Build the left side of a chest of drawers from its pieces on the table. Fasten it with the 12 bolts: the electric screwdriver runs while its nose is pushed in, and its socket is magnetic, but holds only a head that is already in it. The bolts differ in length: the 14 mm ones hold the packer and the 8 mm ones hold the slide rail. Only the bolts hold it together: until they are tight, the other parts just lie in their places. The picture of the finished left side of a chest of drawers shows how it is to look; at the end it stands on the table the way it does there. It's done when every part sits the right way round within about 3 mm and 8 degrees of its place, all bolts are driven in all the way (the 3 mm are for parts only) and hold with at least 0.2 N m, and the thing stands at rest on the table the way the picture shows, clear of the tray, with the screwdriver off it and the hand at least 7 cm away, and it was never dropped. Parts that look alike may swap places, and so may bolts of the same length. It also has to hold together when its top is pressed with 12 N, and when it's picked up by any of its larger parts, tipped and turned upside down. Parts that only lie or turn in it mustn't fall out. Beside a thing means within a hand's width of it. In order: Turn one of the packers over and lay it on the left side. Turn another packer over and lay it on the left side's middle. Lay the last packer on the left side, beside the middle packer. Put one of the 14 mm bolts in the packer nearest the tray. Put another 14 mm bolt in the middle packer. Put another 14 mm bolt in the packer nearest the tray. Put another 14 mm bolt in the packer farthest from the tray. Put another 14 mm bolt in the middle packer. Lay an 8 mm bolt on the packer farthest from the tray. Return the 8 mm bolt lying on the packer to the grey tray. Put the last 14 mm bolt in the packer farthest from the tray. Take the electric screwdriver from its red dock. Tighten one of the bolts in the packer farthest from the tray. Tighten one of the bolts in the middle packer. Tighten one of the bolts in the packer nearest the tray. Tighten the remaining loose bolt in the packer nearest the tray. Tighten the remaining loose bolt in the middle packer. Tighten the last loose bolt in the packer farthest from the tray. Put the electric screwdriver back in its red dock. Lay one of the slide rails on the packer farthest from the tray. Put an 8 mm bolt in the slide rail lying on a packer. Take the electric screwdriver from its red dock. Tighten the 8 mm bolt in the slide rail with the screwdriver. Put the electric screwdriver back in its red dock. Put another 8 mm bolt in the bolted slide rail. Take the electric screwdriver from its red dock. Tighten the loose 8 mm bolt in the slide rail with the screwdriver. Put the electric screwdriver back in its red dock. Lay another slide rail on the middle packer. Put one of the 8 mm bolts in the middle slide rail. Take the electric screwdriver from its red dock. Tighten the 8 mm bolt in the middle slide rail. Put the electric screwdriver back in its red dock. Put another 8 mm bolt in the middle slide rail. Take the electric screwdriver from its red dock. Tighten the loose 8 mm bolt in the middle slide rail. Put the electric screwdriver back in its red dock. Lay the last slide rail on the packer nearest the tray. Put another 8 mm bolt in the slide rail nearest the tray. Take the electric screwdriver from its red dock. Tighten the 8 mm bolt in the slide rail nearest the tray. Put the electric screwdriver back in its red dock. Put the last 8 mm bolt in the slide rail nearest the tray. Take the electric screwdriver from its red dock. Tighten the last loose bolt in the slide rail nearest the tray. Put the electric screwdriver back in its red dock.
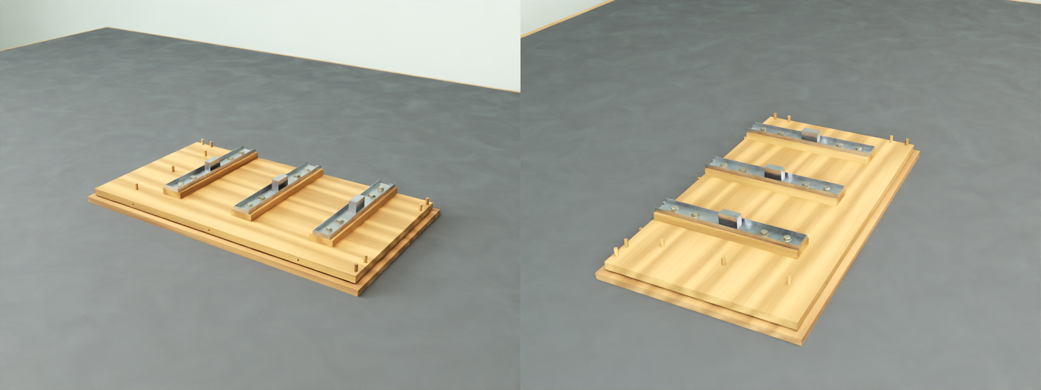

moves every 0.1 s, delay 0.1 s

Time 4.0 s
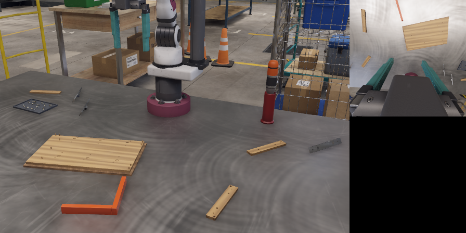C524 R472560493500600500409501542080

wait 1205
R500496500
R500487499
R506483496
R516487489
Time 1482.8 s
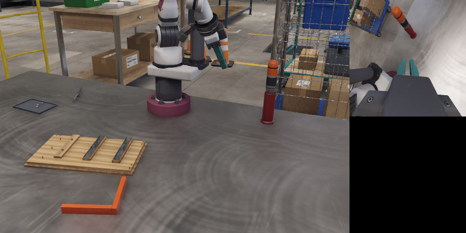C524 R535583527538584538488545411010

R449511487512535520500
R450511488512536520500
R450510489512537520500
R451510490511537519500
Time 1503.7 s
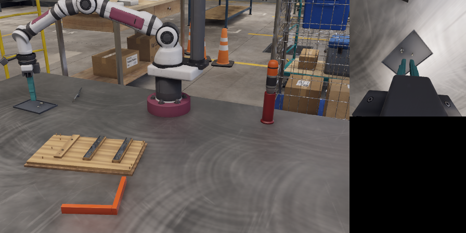C524 R361632584500600500515500401010

R498508494500511500500
R499511498
R500509500
R501505500
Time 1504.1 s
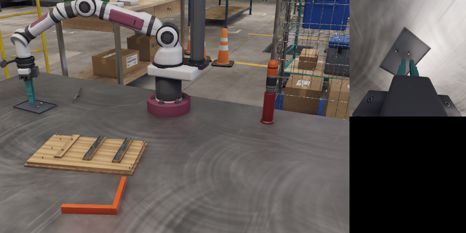C524 R360636583500600500505500400010

R500502500500500500500
hold
R500500500
hold
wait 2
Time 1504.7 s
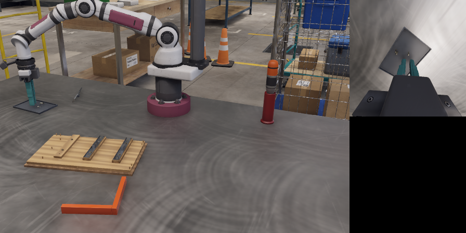C524 R360636583500600500505500400010

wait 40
R499501500
R498501500
R499501500
R500502500
R500503500
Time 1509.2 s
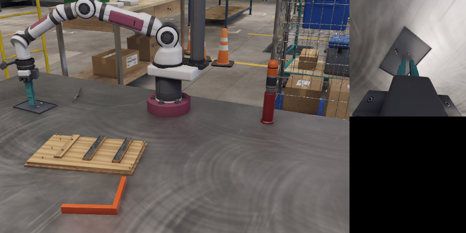C524 R360637583500600500505500400010

R500504500
R499504499
R499504499
R500504500
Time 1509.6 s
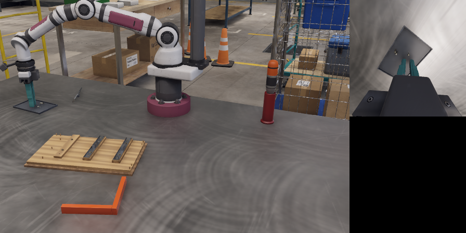C524 R360639582500600500505500400010

R500503500
R500502500
hold
R503501500
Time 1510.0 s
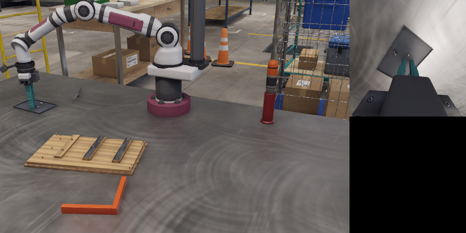C524 R360640582500600500505500400010

R505500500
R505500500
R504500500
R504500500
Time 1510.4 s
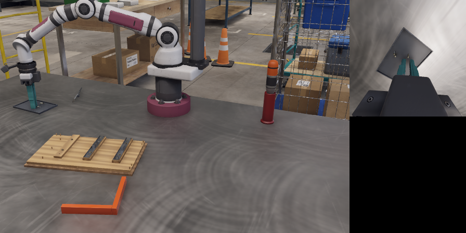C524 R362640582500600500505500400010

R503499500
R502499500
hold
R501500500
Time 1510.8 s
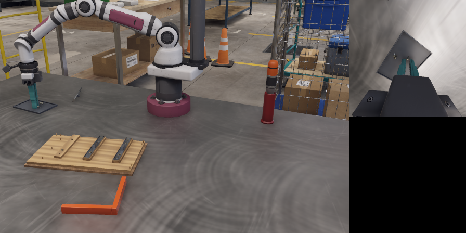C524 R363640582500600500505500400010

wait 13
R500500500500500500497
hold
hold
hold
